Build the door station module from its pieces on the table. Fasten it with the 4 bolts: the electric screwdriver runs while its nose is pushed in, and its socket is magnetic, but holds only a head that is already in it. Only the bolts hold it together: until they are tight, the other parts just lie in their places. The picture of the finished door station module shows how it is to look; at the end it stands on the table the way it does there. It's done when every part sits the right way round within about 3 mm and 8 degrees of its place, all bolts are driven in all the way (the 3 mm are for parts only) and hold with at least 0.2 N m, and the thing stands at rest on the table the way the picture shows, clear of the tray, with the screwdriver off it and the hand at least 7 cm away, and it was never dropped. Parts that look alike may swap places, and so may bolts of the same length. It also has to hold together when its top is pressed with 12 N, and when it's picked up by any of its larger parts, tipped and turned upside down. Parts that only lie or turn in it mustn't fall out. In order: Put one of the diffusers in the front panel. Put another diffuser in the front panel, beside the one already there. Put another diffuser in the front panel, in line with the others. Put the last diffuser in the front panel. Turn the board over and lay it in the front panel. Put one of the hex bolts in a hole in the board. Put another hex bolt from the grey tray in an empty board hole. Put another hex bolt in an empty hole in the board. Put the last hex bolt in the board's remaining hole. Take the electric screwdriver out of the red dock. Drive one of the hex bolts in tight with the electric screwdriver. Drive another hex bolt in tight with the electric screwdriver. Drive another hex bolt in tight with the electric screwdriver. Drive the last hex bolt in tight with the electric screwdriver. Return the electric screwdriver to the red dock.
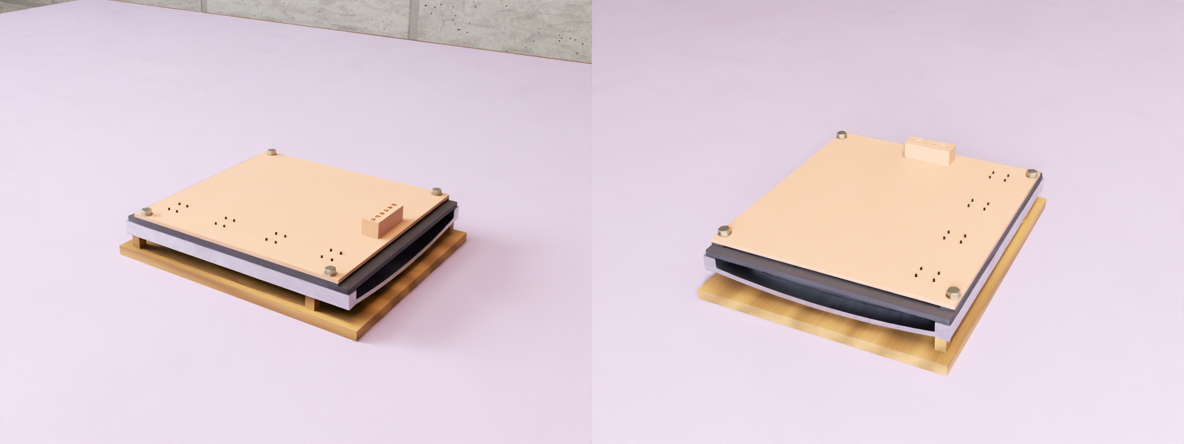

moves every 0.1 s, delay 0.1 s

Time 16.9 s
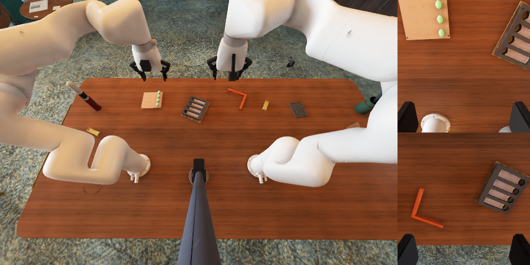C565 R533613370500600500400500501089e599554286 L452624381500600500600500498089e377569306

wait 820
R507502501500501500460 L494502502500500500460
R521506505500502500460 L480506508500499500460
R534509508500504500460 L466511513500497500460
R539512509500508500460 L458513516500495500460
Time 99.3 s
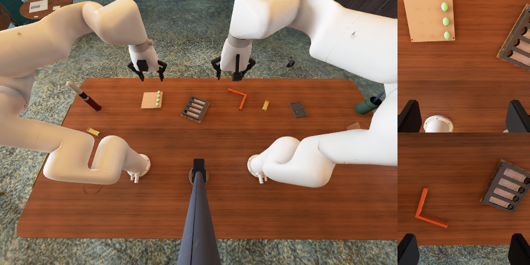C565 R539615372500600500400500503084e600555285 L446626384500600500600500500079e375569306

R541513509500512500460 L455514518500493500464e488508491
R543513509500517500468 L452515519500489500500
R543513509500522500500 L451517518500487500500
R542513509500526500500 L452517516500486500500
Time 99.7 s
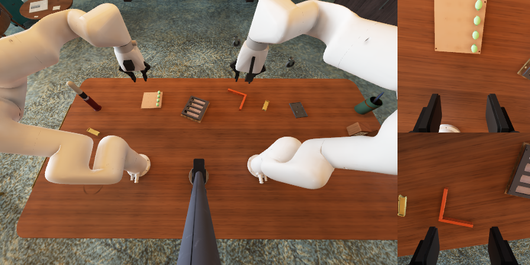C565 R557620375499600500403499524047e604556280 L427632391501600499599500512042e371573302

R543514510500529500500 L451518514500486500500e494505491
R542512510501531500500 L452517510501486501500
R544513510500534499500 L449518507501485501500
R542512509500534500500 L451518502500486500500
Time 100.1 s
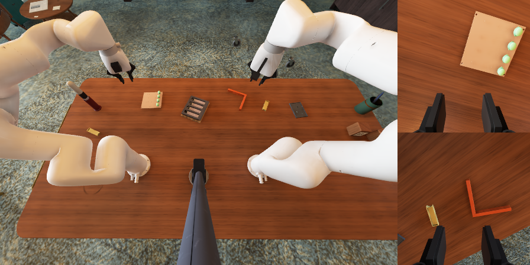C565 R575626379499600500423499563038e604557277 L406640397500600499594500533038e369574298

R543514508500534500500 L451519496500485500500e493507485
R543513506500534499500 L452518491501486500500
R542514504500533499500 L455519485501486500500
R543514502501533500500 L457519479500486501500
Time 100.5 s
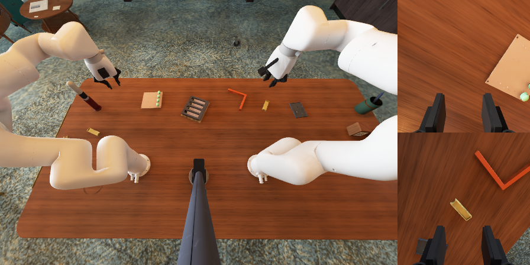C565 R593631382500600500464500593038e601556277 L385648395501600500585499552038e366577291

R545515499501534500500 L460520471500486501500
R543513497500533500500 L464517467500486500500
R542513494500533500500 L468517462500486500500e504508463
R543514490500534499500 L470516459500485500500
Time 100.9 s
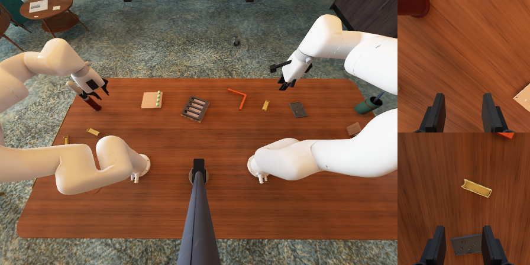C565 R612638382499600500514500599038e598555278 L368656382501600500572500569038e366579279

R542514488500534499500 L472516457500485500500
R540515485500534500500 L473517457500486500500
R539514484501534500500 L475519458500487500500
R539513481500534499500 L475521459500487500500e515509469
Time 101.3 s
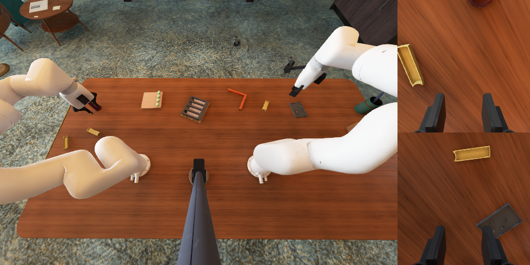C565 R630644376499600500561500579038e596555279 L356663364501600500556499583038e371582262

R536513478500533499500 L476525462500489500500
R535513476500533500500 L478531465500492500500
R535513474500533500500 L483534472499495501500
R533513472500534499500 L490535484e497508495
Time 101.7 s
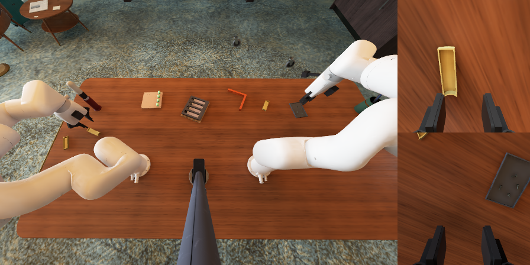C565 R646649366499600500592501540038e594554279 L346675348501600500543499590038e376586251

R532513469500534499500 L497527495500499500500
R529512469500533500500 L500513499
R529511468500533500500
R529512467500534499500
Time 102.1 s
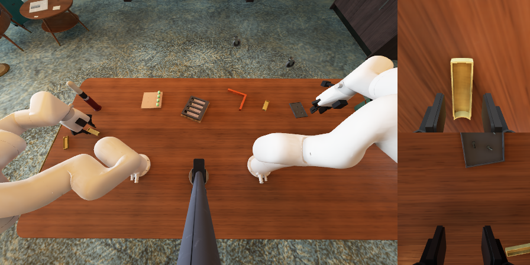C565 R660655353499600500599501489038e593554280 L344684346501600500541499591038e375589250

R528512468500533499500 L500500500
R529512467500533500500
R529511468500533500500
R528513468500533500500
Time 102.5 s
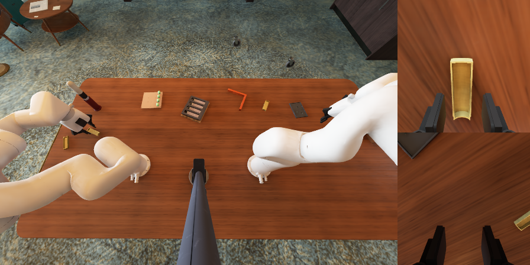C565 R672660339500600500582501442038e593554282 L344684346501600500541500591038e375588250

R527515468500532499500
R528516468500529499500
R528516469500525499500
R527518470500521500500
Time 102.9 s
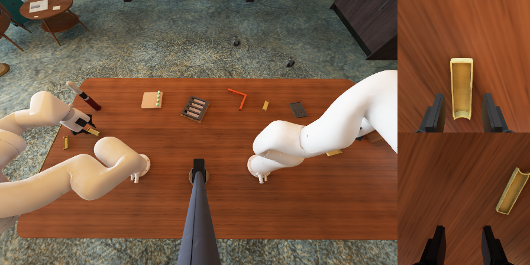C565 R684667325500600500547500412038e596554291 L344684346501600500541500591038e375588250

R526521470500517500500
R524524473500512499500
R520529477500509499500
R511532487
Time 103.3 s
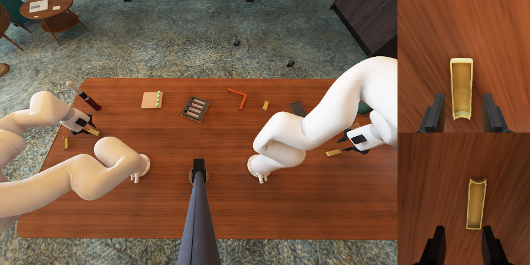C565 R695676312500600500525500403038e605557306 L344684346501600500541500591038e375588250

R504527496500501499500
R501514500
R500504501
hold
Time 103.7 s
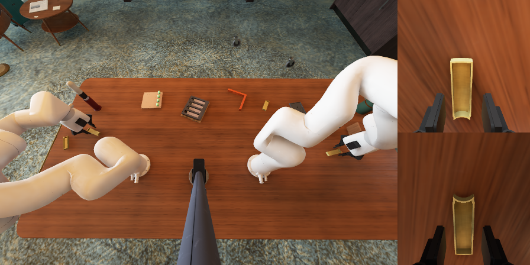C565 R697685310500600500522500402038e612562314 L344684346501600500541500591038e375588250

hold
hold
hold
hold
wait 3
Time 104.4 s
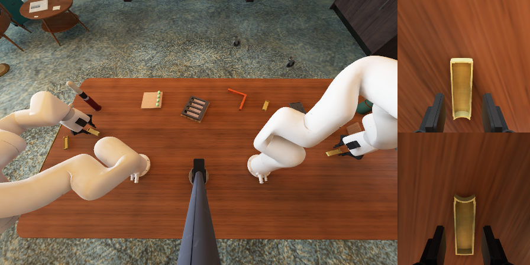C565 R697685310501600500522500403038e612562314 L344684346501600500541500591038e375588250

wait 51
L500502500
L500506499
L500509498
L500510499
L500508499
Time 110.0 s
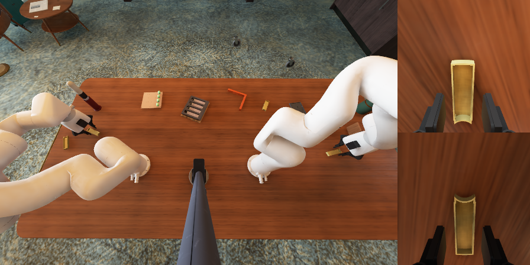C565 R697685310501600500522500403038e612562314 L344687345501600500541500591038e374589250

L500506499500500501500
L500504499
hold
hold
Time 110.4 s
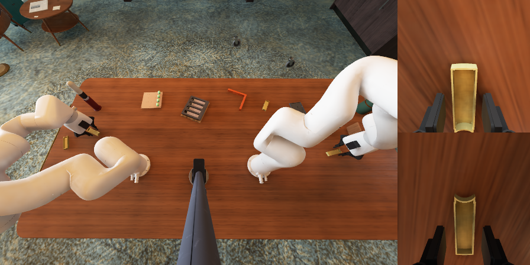C565 R697685310501600500522500403038e612562314 L344689345500600500541500591038e373589250

L500500500500500500476
hold
hold
hold
hold
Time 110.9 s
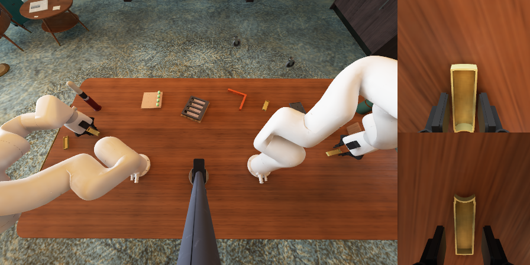C565 R697685310501600500522500403038e612562314 L344689345500600500541500591025e373589250

hold
hold
hold
hold
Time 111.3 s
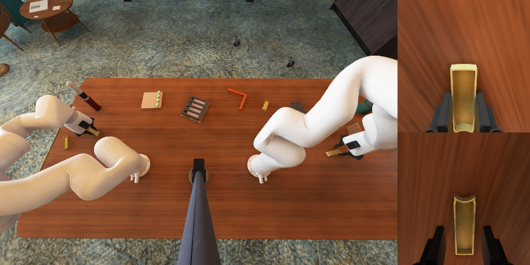C565 R697685310501600500522500403038e612562314 L344689345500600500541500591022e373589250

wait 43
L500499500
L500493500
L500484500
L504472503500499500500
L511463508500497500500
